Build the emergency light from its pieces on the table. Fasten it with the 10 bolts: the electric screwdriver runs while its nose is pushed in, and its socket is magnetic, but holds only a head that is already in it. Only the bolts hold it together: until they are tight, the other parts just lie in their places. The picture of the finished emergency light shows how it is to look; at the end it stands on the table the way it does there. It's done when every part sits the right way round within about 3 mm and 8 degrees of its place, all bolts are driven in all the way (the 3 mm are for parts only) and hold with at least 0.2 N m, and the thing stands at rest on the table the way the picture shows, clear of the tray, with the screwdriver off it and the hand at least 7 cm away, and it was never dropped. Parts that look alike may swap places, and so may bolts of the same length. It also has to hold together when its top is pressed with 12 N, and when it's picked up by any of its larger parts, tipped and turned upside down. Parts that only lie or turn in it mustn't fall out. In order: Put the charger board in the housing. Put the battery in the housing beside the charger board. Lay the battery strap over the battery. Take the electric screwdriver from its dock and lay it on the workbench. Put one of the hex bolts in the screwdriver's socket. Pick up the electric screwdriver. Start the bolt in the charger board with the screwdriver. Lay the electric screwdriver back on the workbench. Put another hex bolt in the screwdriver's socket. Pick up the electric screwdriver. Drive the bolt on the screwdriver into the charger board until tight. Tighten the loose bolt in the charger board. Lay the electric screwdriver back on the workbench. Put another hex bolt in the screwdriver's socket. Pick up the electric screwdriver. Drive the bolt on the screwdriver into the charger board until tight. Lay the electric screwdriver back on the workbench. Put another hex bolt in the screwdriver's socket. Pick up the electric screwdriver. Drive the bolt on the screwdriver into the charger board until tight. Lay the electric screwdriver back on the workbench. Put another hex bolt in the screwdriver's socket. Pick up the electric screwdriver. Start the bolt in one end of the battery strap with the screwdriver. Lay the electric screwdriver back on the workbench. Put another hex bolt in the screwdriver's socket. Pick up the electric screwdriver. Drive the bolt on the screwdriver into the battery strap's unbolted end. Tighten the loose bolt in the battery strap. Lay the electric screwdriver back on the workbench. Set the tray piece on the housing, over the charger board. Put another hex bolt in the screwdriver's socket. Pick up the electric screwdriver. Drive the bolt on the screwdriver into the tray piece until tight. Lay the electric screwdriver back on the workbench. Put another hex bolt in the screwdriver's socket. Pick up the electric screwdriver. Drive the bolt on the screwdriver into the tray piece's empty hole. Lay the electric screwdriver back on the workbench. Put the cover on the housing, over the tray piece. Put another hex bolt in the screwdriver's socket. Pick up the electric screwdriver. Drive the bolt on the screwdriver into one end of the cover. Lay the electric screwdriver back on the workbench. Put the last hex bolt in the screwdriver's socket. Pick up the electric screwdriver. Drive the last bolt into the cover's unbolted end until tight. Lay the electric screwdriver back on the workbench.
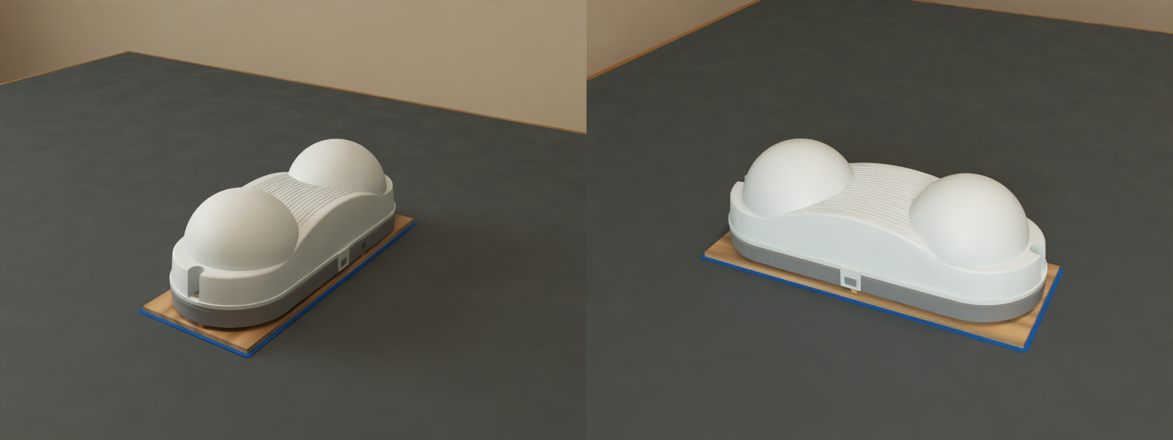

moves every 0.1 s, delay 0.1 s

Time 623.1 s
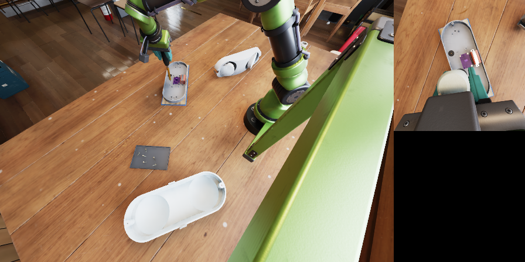C562 R466590391508589545599500483034e528517333

R504509505
R502510503
R501509501
R500505500
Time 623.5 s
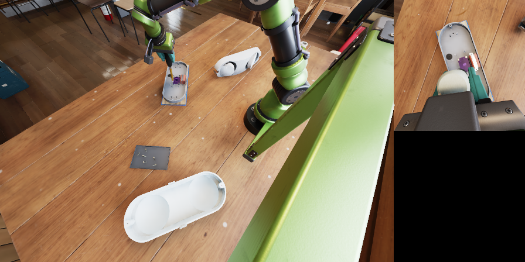C562 R468594394508589545598500483034e528517333

hold
hold
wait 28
R500500499
R500501499
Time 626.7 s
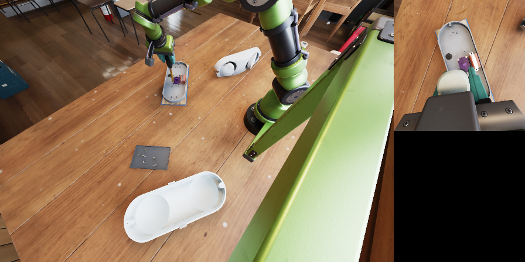C562 R468595394508589545599500483034e528517333

R500502499
R500502499
R500502499
R500502500
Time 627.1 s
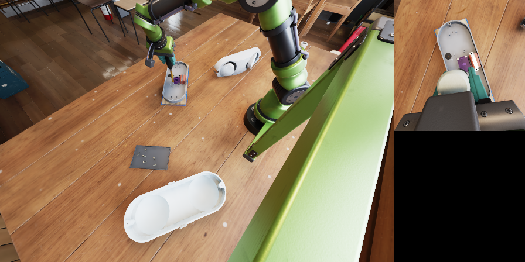C562 R468596393508589546598500483034e527517333

R500502500
R500502499
R500502499
hold
